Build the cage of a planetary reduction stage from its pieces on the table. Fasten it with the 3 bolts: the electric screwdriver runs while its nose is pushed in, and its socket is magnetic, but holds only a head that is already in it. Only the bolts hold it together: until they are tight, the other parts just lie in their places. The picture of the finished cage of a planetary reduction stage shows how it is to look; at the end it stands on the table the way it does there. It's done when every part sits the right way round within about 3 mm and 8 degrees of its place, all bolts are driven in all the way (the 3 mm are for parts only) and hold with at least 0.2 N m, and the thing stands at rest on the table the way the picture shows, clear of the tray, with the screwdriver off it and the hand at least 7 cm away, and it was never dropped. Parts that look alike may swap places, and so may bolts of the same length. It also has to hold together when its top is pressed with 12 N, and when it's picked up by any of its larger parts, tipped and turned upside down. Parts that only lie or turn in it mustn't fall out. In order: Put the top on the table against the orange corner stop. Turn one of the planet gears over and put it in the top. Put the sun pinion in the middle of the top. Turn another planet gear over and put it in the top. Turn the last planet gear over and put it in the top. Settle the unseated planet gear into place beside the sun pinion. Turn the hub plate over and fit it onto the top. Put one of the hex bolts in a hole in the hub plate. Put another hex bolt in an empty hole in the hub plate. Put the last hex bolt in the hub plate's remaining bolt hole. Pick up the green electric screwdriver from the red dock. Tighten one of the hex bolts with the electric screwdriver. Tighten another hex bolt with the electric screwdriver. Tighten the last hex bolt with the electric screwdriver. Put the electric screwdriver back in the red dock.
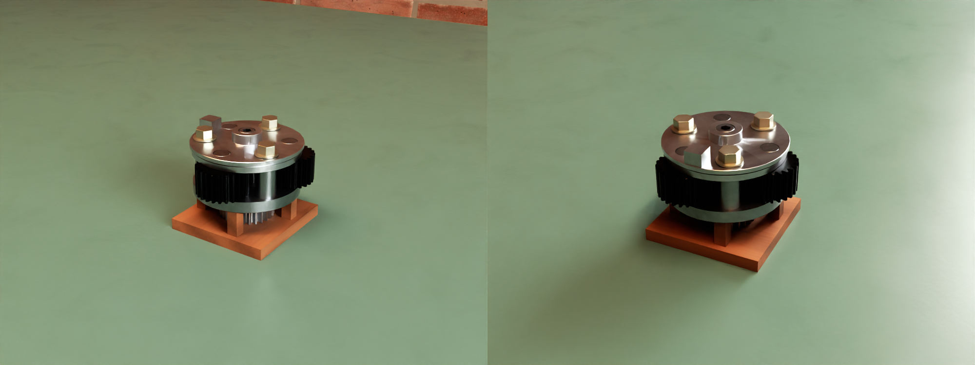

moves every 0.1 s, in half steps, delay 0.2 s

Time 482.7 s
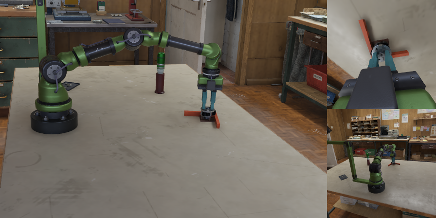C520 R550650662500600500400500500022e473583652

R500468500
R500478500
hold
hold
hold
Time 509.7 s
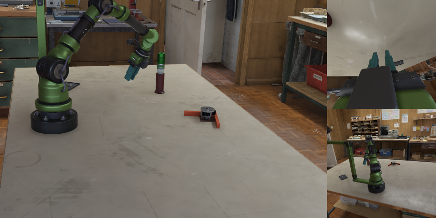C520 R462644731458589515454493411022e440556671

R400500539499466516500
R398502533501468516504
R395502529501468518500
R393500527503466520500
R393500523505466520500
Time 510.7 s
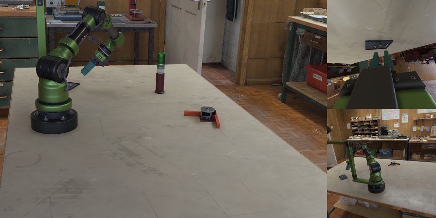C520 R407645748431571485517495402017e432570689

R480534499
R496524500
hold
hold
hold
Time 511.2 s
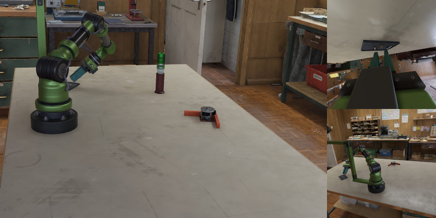C520 R396653748428566479527500404017e430577693

hold
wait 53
R500502500500498504500
R498502498498498508500
R496504496495496516500
R494506494493494522500
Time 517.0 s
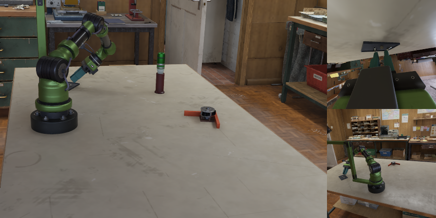C520 R396654748427566479528500404017e430577693

R494506492491492526500
R494504494491492524500
R496506496495494518500
R496508496498498510500
R494510496
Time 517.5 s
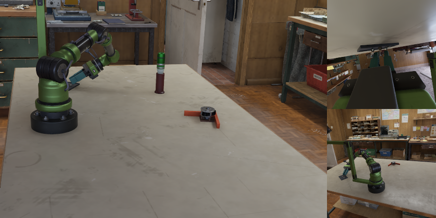C520 R395655747418549471533499406017e434588696

R492512496
R494510498
R496506500
hold
hold
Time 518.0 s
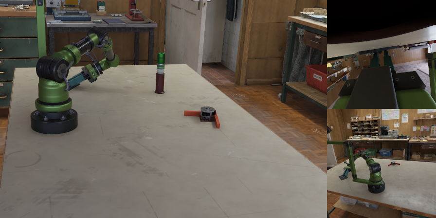C520 R393657746416545470534500406017e434592697

R500500500500500500483
hold
hold
hold
hold
hold
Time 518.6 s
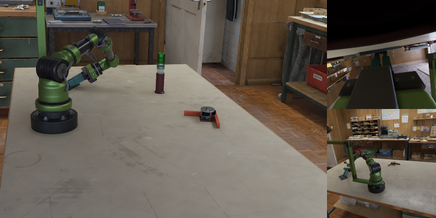C520 R393658746416545470534500406011e434592697

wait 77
R500494500
R498482500
R508466498
R524454499500500496500
R546456498501502488500
R570466493503504482500
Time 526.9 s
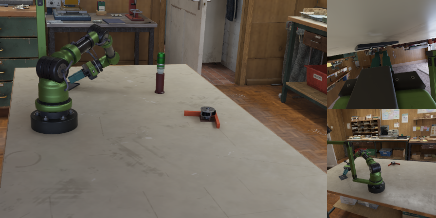C520 R395653746416546470534500406011e434589696

R591482488505504480500
R603494483505504478500
R607498477505506474500
R609498471505506472500
R606496467507506474500
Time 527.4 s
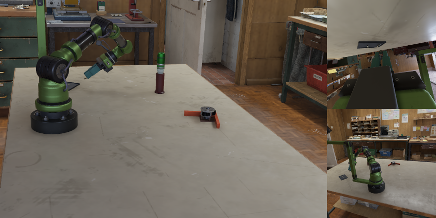C520 R416647743425561475530498405011e439580690

R602498463507506474500
R598498456507504474500
R598500452507504474500
R600502451507506474500
R598500450507506474500
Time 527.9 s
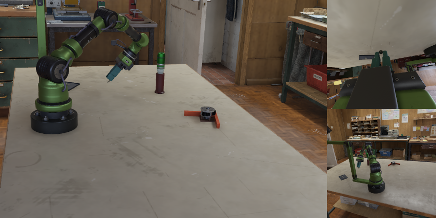C520 R444646732441579483524498403011e445569681

R598498450507506474500
R600496451505506474500
R600494449503506474500
R597494446503506474500
R597494444503506474500
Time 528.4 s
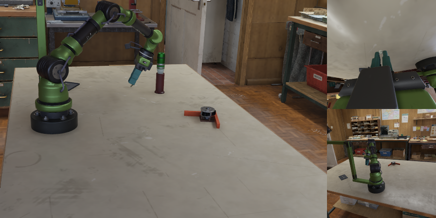C520 R471646719460591492517499402011e448561671

R597496442503506474500
R597498442503506474500
R597500444501506476500
R595500444501506476500
R593498442501504474500
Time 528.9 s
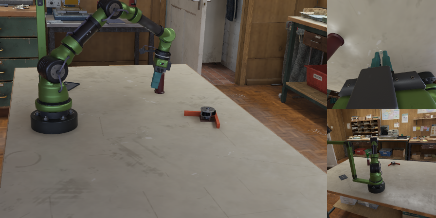C520 R497645704482598496511498401011e450557663

R591496436503504474500
R585494430503506476500
R580492424503506476500
R578494421503504476500
R572496419503504478500
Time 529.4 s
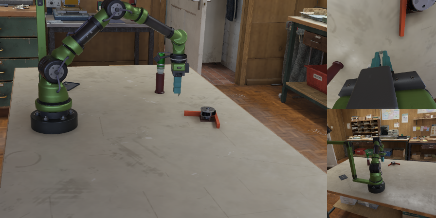C520 R521644686504600498506498400011e454556656

R564496419503506480500
R553498426503506482500
R543502438503504484500
R530506457503502488500
R519510475
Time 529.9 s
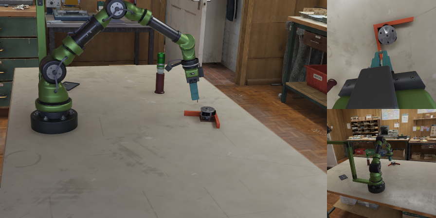C520 R538643665523597500501500400011e457555647

R509510488500500498500
hold
hold
hold
hold
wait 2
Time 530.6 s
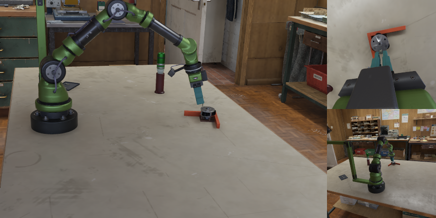C520 R542645660527596501501501400011e458555644

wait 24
R502504502492500500500
R504508502480500499500
R504512502472500499500
R502512502468500499500
R500510502476500499500
R500506502
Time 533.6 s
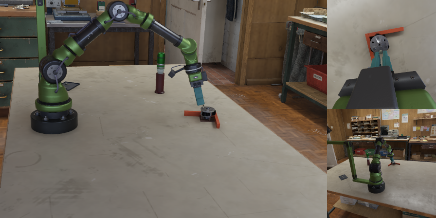C520 R542647661527595487501486401011e459558650

R500506500
R500506502500500502500
hold
R500506504
hold
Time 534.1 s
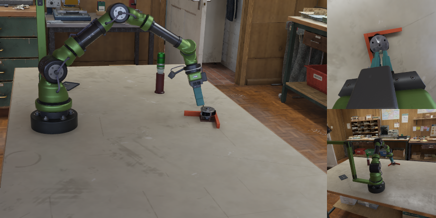C520 R542647661527594479500478403011e459560655

R498506504
R498506506
hold
R498506506508500500500
R498504502514500501500
R498504500520500503500
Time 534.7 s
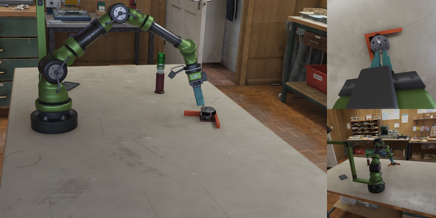C520 R543647662528594478500478403011e459561656

R498506500522500503500
R498506498522500501500
R498506496520500501500
R498506496516500501500
hold
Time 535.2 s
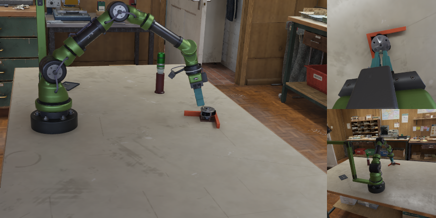C520 R543647662528596496500496400011e459557646

hold
hold
hold
hold
R498506498500500502500
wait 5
R498504498500500508500
R498498498499500520500
R500494498499500530500
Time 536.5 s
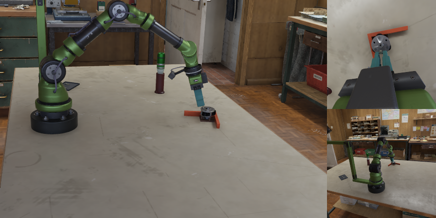C520 R543647661528596501501501400011e459556645

R502496500501500532500
R502500500501500524500
R502504500
hold
R502504502
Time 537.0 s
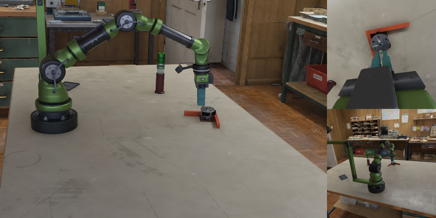C520 R543647661506600501501501400011e467566644

hold
R502504498
R504506498
R504506502
hold
R504506498
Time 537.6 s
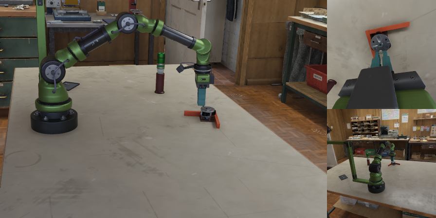C520 R543647661504600501501501400011e468567644

R502504496
R502504498
R500506500500500496500
R500506500501500488500
R498506500499500482500
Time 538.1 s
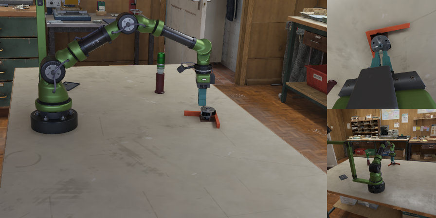C520 R544647661505600501501501400011e468567644

R494508500499500480500
R492508500501500480500
R492508500501502480500
R494508500501502486500
R494508500500500494500
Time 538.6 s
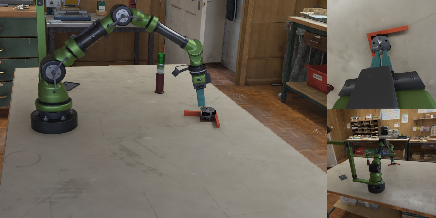C520 R543647661521598501501501400011e462559644

hold
hold
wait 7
R496506500498500502500
R496502500486500501500
R498498500476502503500
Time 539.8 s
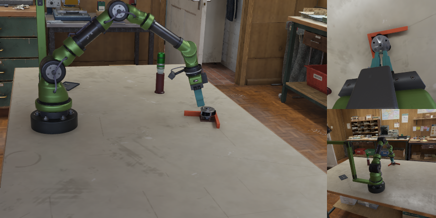C520 R543647661528596501501501400011e459556645

R500498502470500501500
R500500502472500499500
R500502502482500499500
R500504500
R500504500
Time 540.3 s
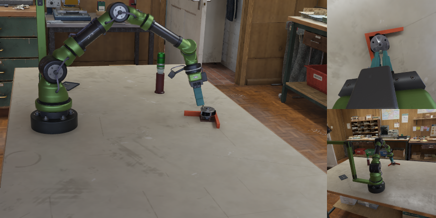C520 R542647661527595482501481402011e459559654

R498506502
R500506502
R504506502500500500500
R502506504
R498506504
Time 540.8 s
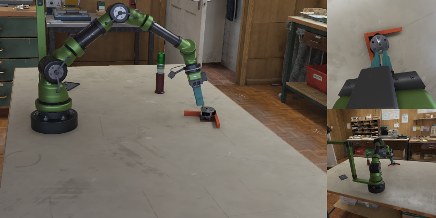C520 R542647661527594479500478402011e459560655

R498506504
R502506504
hold
R498504502504500500500
R496504502510500500500
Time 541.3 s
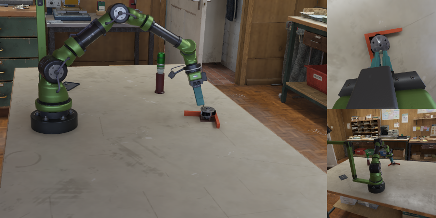C520 R543647662528594478500477403011e459561656

R496506500518500503500
R498506498520500503500
R498506496520500501500
R498506496520500501500
R498508494520500501500
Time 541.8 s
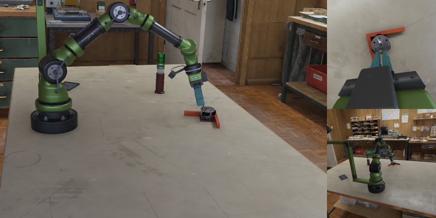C520 R543647662527595488500488401011e459559651

hold
R498508496504500502500
hold
hold
hold
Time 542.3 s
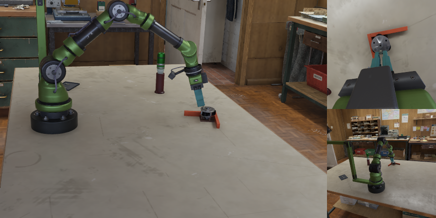C520 R543647661528596501501500400011e459556645

hold
hold
R498506500
R498500500
R498494500
R500490500
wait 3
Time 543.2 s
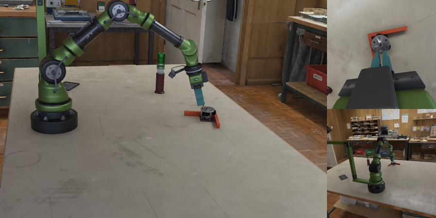C520 R543646661527596501501501400011e459556645

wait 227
R498502498
R496502496
hold
R498500500
hold
hold
hold
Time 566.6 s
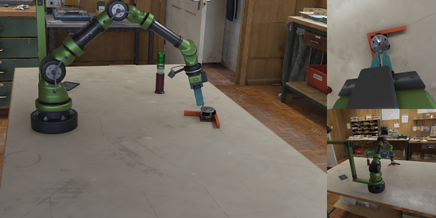C520 R542646661527596501501501400011e459556644

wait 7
R500500500498500500500
R500502500486500499500
R500504500474500501500
R500504502470500501500
R500504502472500499500
R498504500
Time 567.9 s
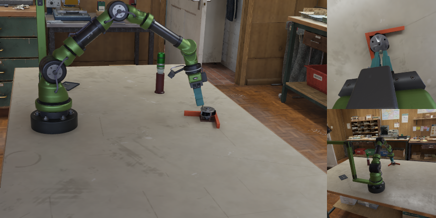C520 R542647661527596489501488401011e459557649

R498506500494500500500
hold
R500506502
hold
R500506504
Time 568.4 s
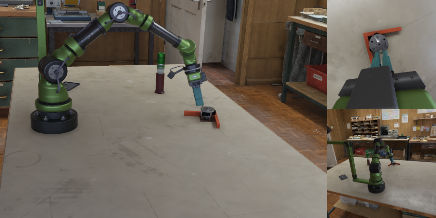C520 R542647661527594479500478403011e458560655

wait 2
R500504504
R500504504504500500500
R500504502510500500500
R502502498518500501500
R502500498520500501500
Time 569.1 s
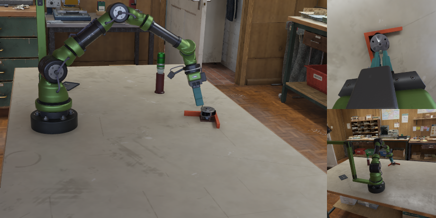C520 R542648662527594479500478402011e458560655

R500500498520500499500
R500500496520500499500
R500500496518500501500
R500500496510500500500
hold
